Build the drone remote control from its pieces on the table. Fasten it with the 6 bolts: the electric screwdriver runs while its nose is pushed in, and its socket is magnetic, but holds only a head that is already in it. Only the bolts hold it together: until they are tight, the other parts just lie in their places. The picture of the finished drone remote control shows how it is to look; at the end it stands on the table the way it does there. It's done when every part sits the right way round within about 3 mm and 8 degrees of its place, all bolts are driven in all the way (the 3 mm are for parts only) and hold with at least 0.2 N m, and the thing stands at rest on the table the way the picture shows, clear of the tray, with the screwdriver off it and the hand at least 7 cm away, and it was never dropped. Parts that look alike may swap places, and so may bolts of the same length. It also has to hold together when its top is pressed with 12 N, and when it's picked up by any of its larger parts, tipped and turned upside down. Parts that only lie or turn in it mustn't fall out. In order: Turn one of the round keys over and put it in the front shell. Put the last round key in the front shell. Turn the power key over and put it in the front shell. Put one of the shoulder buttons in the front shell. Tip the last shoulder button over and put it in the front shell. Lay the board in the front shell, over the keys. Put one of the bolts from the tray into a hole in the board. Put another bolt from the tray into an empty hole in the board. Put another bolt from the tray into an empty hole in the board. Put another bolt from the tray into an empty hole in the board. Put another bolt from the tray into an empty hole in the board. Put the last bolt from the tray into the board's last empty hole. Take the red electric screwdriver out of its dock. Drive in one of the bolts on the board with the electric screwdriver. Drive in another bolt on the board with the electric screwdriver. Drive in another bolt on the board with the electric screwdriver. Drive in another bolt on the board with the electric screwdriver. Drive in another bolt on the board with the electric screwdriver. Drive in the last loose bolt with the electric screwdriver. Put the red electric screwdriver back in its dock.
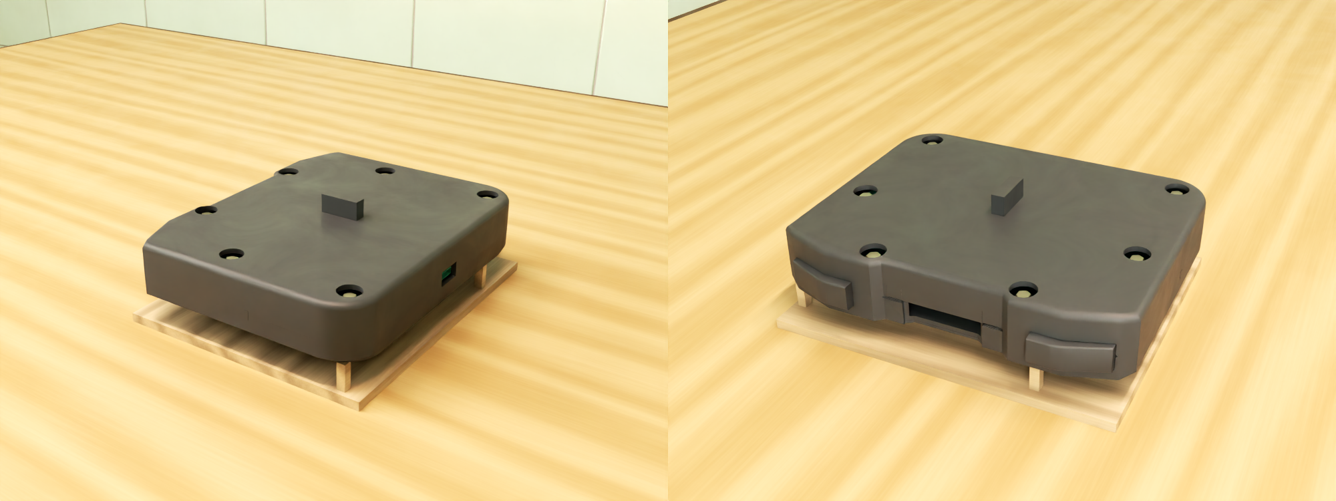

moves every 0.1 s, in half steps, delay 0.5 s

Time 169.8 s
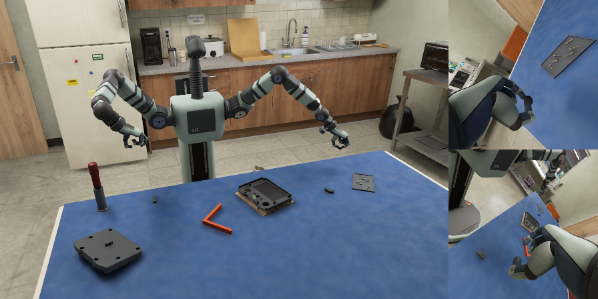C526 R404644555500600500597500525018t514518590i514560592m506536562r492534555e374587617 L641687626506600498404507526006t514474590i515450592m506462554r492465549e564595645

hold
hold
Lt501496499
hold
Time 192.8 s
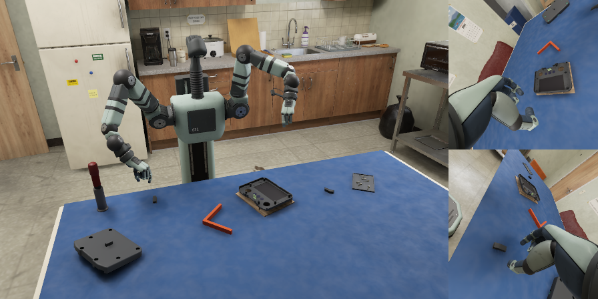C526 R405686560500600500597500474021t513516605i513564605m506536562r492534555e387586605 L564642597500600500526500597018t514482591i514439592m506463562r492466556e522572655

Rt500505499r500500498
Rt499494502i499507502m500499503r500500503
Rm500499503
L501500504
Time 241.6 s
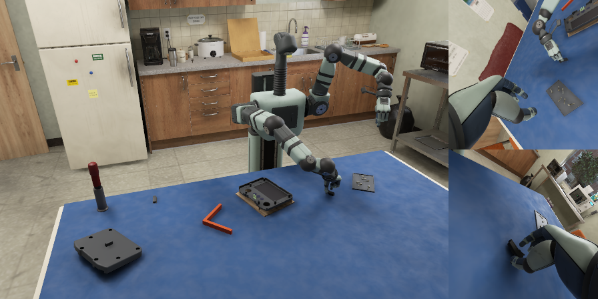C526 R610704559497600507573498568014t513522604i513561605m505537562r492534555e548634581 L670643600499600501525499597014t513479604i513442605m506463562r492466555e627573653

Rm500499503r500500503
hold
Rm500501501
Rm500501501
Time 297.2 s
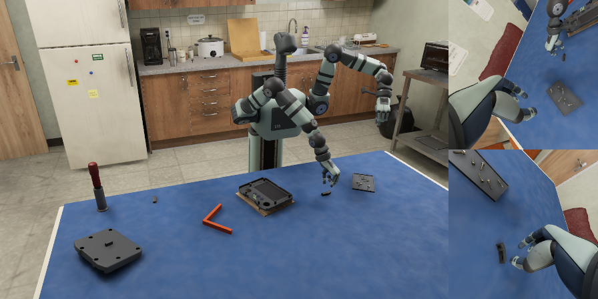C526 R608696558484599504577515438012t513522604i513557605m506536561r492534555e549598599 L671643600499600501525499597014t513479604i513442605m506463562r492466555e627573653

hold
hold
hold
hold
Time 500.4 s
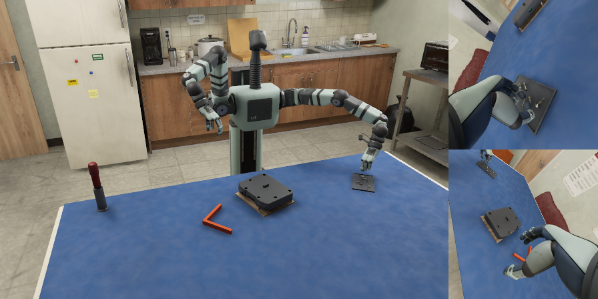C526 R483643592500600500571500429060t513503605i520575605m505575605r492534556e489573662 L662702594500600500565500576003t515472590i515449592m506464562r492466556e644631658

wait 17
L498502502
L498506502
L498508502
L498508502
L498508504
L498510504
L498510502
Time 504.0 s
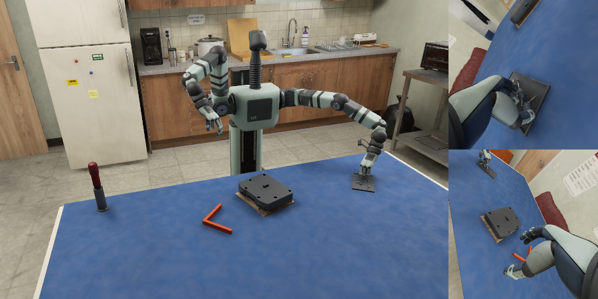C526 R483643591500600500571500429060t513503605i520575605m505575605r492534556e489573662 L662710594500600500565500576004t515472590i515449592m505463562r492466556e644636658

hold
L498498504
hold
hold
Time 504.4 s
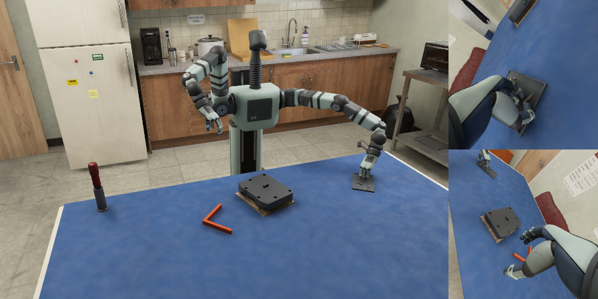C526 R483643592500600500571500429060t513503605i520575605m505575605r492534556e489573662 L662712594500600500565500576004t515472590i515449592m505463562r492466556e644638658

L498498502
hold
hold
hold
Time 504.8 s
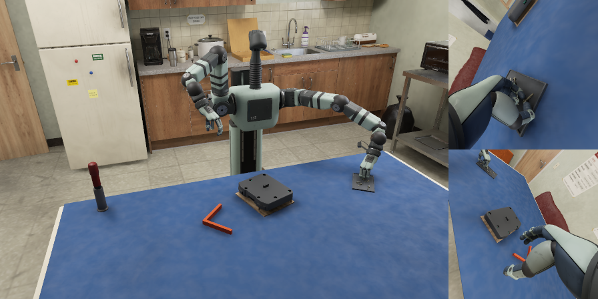C526 R483643591500600500571500429060t513503605i520575605m505575605r492534556e489573662 L662712594500600500565500576004t514472590i515449592m505463562r492466556e644638658

Li500501500
Lt500497499i500503498m500500499r500500499
L498500502t500495498i501506497m500500497r500500497
L498502502t501494497i501506497
Lt501496499m500500497
L498500504t501496499i501503499m500500497r500500498
L498500504t500499500i500501500r500500498
L498502504t500499500m500500497r500500498
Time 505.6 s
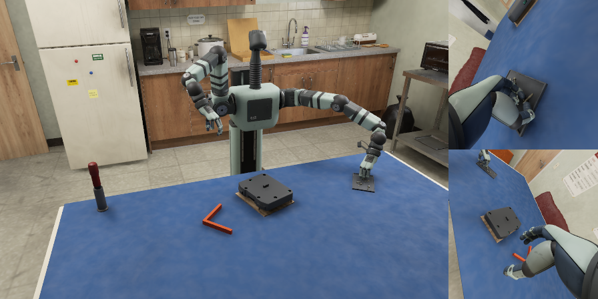C526 R483643591500600500571500429060t513503605i520575605m505575605r492534556e489573662 L662712594500600500565500576003t515472590i515449592m505463562r492466556e644638658

Lr500499498
Lm500500499
Li500502500
hold
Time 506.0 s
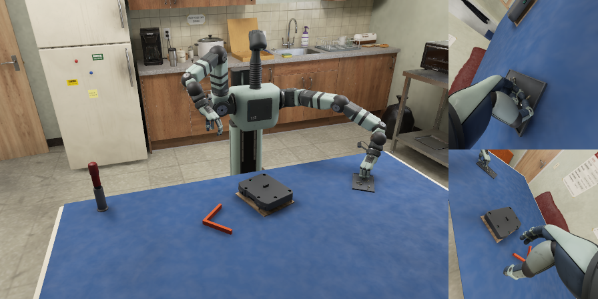C526 R483643592500600500571500429060t513503605i520575605m505575605r492534556e489573662 L663713594500600500564500576000t515467589i516454589m505463558r492466553e645638658

Lt500499500m500500501
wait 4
L498502502
hold
Lt500498500
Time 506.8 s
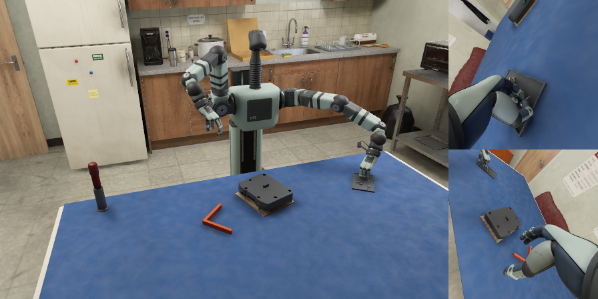C526 R483643592500600500571500429060t513503605i520575605m505575605r492534556e489573662 L662713594500600500565500576000t515467589i516454590m505464556r492465550e645638658

L498494504
L498484504
L498470502i500503499
L496456502t501497499i501504499m500499499
L496442502t501496498i501504498r500499499
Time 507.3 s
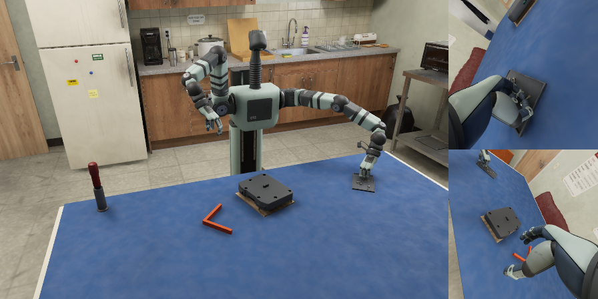C526 R483643592500600500571500429060t513503605i520575605m505575605r492534556e489573662 L662713594500600500565500576000t515467589i516455590m505464556r492465550e645638658

L496428502t501495498i501505498m500499498r500499498
L496426504i501505497
L496432504m500500498r500499498
L498450504
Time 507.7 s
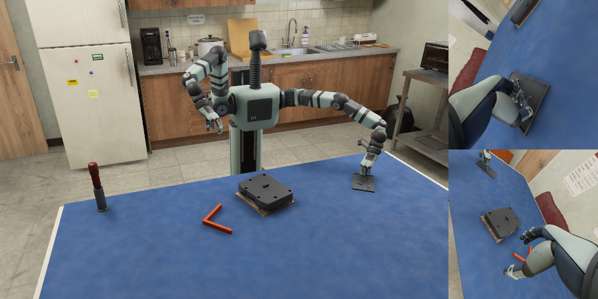C526 R483643591500600500571500429060t513503605i520575605m505575605r492534556e489573662 L662708594500600500565500576000t515467589i516454591m505464556r492465550e644636658

L498466502
L498480502
hold
hold
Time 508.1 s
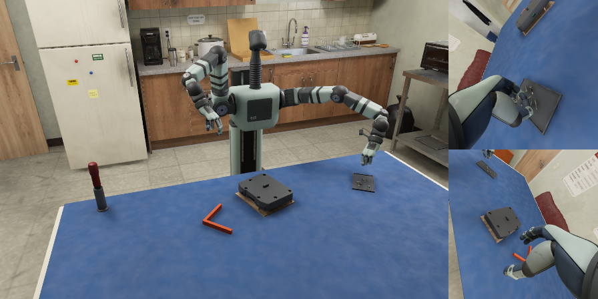C526 R483643592500600500571500429060t513503605i520575605m505575605r492534556e489573662 L662694594500600500564500576000t515467590i516455591m505462554r492464548e643626659

hold
hold
hold
hold
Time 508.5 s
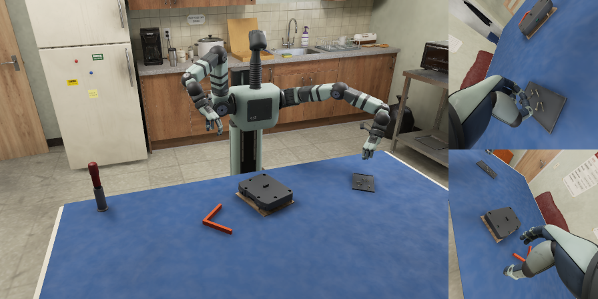C526 R483643591500600500571500429060t513503605i520575605m505575605r492534556e489573662 L662687595500600500565500576000t515467590i516455591m505463553r492463547e643622660

Lt500496498
Lt500497499i500504498
Li500503498
Lt500498499m500500501r500501501
Li500502499
Lm500500502r500501502
Lt500499499m500500502
Lm500500502r500501502
Lt500499500m500500502
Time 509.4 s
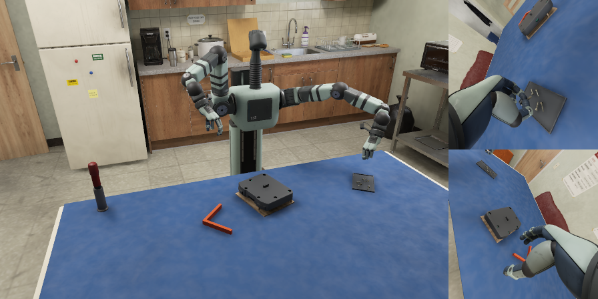C526 R483643592500600500571500429060t513503605i520575605m505575605r492534556e489573662 L662687595500600500565500576000t515467590i516455591m505463553r492463547e643622661

hold
Lm500500502r500500501
hold
hold
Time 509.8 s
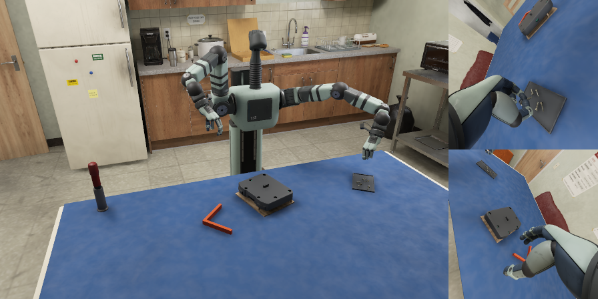C526 R483643591500600500571500429060t513503605i520575605m505575605r492534556e489573662 L662687595500600500565500576000t515467590i516455591m505463555r492465549e643622661

Lr500500501
hold
hold
hold
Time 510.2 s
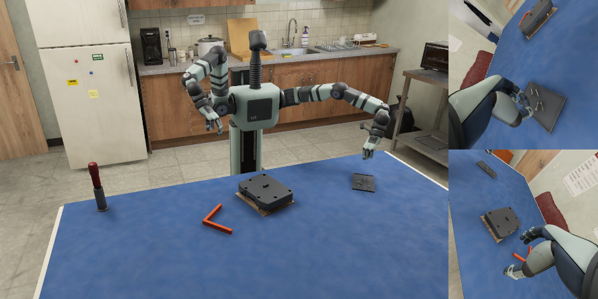C526 R483643591500600500571500429060t513503605i520575605m505575605r492534556e489573662 L662687595500600500565500576000t515467590i516455591m505463557r492465550e643622661

B502497500
B507487500
B515474500
B521462500
B525454499
B527451499
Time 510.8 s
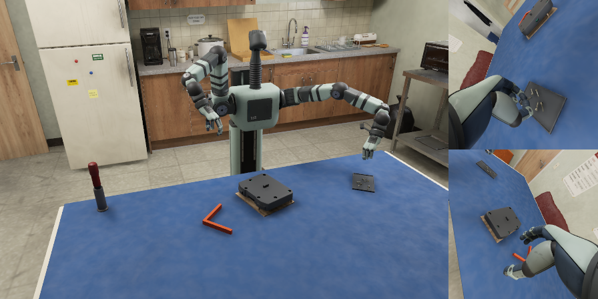C526 R483643591500600500571500429060t513503605i520575605m505575605r492534556e489573662 L662687595500600500565500576000t515467590i516455591m505463557r492465551e643622661

B527453500
L503498506500498500500 B523460500
B517470500
B509483500
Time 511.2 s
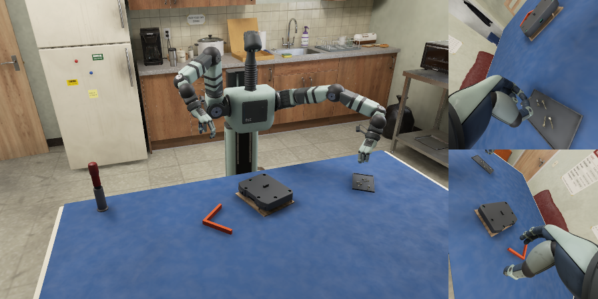C526 R472643581500600500571500429060t513503605i520575605m505575605r492534556e480573654 L652688584500600500565500576000t515467590i516455591m505463557r492465551e634622652

hold
hold
hold
hold
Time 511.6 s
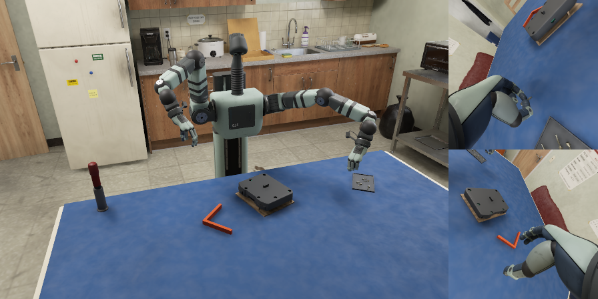C526 R455644565500600501571500429060t513503605i520575605m505575605r492534556e464573638 L635687568500600500564500577000t515467590i516455591m505463557r492465551e617622636

L494500497
hold
hold
hold
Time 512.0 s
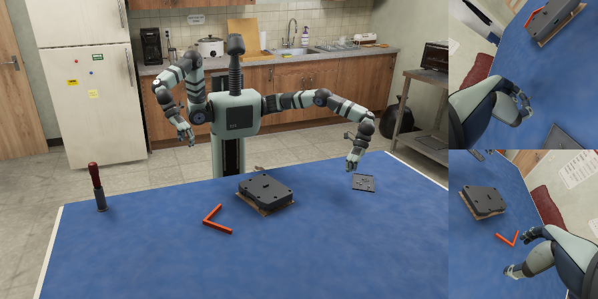C526 R454643565499600500571500429060t513503605i520575605m505575605r492534556e460573635 L633687567500600500564500577000t515467590i516455591m505463557r492465551e614621633

hold
hold
hold
hold
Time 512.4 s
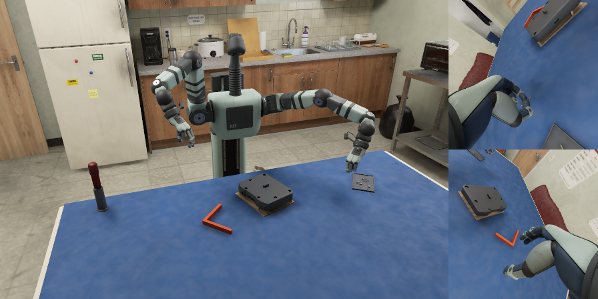C526 R454643564500600500571500429060t513503605i520575605m505575605r492534556e460573635 L633688567500600500564500577000t515467590i516455591m505463557r492465551e614622633

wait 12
R502502500498500498500t500502500i500497500m500497500 L492498501498502498500
R513510493494500495500t500506500i500494500m500494500e512506481 L480494496494508495500
R525518486491500491500t500509500i500491500m500491500e525510468 L463490488491516491500
R542526478487500485500t500511500i500489500m500489500e532514461 L449490483489522487500
R557530472482500482500t500511500i500489500m500488500 L440490480485526484500
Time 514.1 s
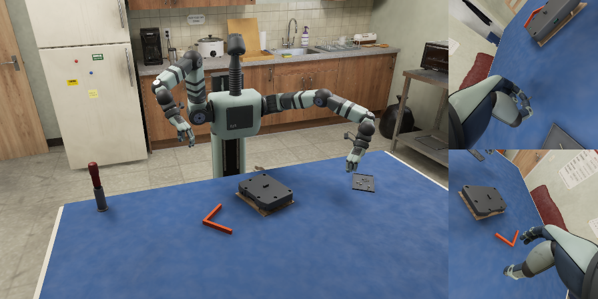C526 R454643564500600500571500429060t513503605i520575605m505575605r492534556e460573635 L633687567500600500564500577000t515467590i516455591m505463557r492465551e614622633

R566534466478500478500t500510500i500488500m500488500 L434490479483528486500
R570536463476500476500t500510500i500495500m500495500 L432490479481528486500e451472483
R574538461476500478500t500503500i499495500m500495500 L432490479481530488500
R574538459478502478500t500504500 L434488479481528488500i500501499
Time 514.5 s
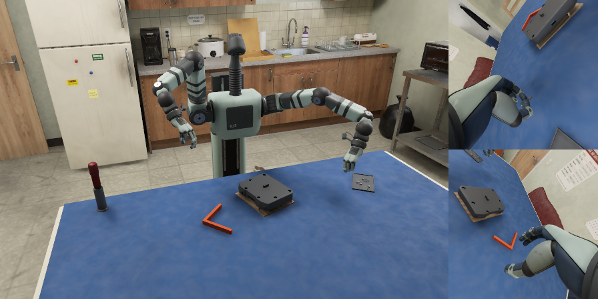C526 R457645562503600496571495430050t513508605i520570605m505570605r492534556e463574632 L629687565503600496569501573000t515467590i516455591m505463557r492465551e610618631

R576540459478502478500t500502499i499497499m500498499 L436488480481528490500
R574542461478500480500t500507498i500495499m500496499r500500498 L436488480481528492500
R574546461478500480500t500501500i501500500m500501500r499500500 L432490479479528492500
R574546459480500480500m500500501r500500501 L432492479479528494500
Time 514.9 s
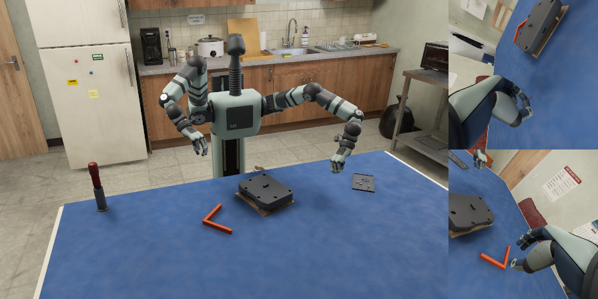C526 R472653554519596481568473432025t513520605i520557606m505557605r492534556e465577624 L616685560512598482582500557000t515467590i516455591m505463557r492465551e598611625

R572548461482500480500t500498501r500500501 L430494477478528496500e482498494
R570550461483500484500i500501500 L432496475478528496500
R568554463485500486500 L432494475478528496500
R561556468489500489500 L428494477478530498500
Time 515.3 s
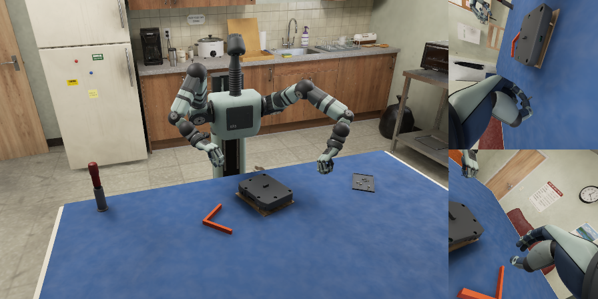C526 R490662544534588466562452438017t513524604i519554605m505554605r492534555e466584612 L601682554514593465593500537000t515467590i516455591m505463557r492465551e588607623

R547554476 L426496475478528500500e493516487
R534546485496500498500 L422500472478528502500
R519534494 L424500472478528502500e496528483
R508522499 L420502472478526502500
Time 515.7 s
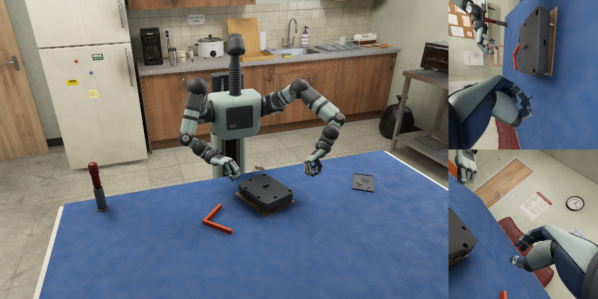C526 R506672534545577455554436445018t513524605i520555605m505554606r492534556e467597598 L586681548508585448599501517000t515467590i516455591m505463557r492465551e582606621

R502508502 L418508472480524502500
L420514472484520502500
L436522476492512503500
L453528483496506502500
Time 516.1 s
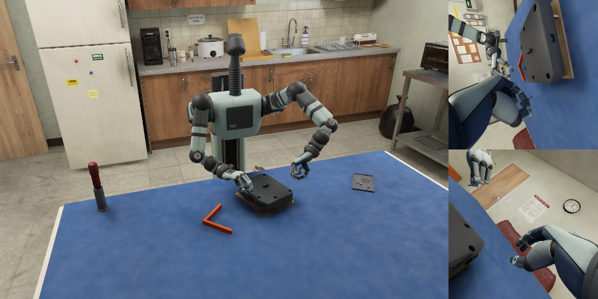C526 R517684528549572451551431449018t513524605i520555605m505554606r492534556e471611590 L569680541496575434600501494000t515467590i516455591m505463557r492465551e578609618

L473528491
L486520499
L494508501
hold
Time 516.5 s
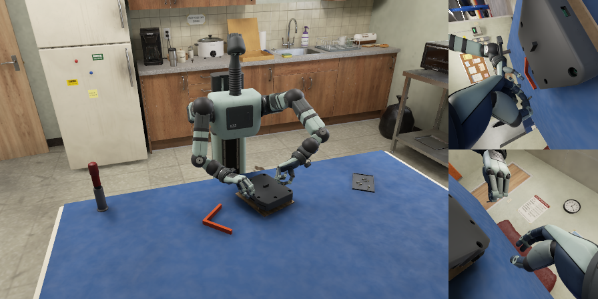C526 R518687528549572451551431449018t513524605i520555605m505554606r492534556e472613588 L551682534482565426597500476000t515467590i516455591m505463557r492465551e575616614

hold
hold
hold
hold
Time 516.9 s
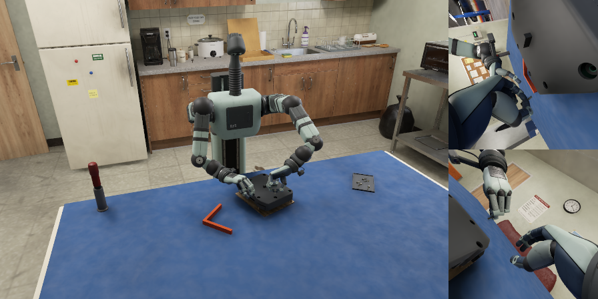C526 R518687528549572451551431449018t513524605i520555605m505554606r492534556e472613588 L544688531479563425596500473000t515467590i516455591m505463557r492465551e573622611

hold
hold
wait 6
Li500501500
hold
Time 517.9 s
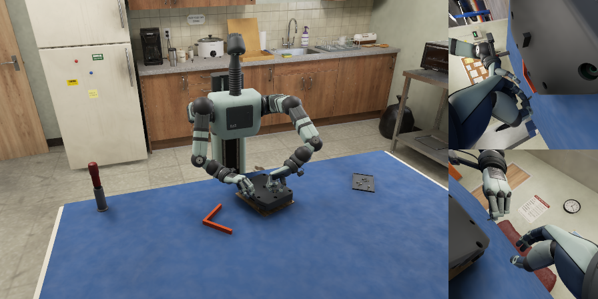C526 R518687528549572451551431449018t513524605i520555605m505554606r492534556e472613588 L544688530479563425596500474000t515467590i516455591m505463557r492465551e573622611

hold
hold
hold
hold
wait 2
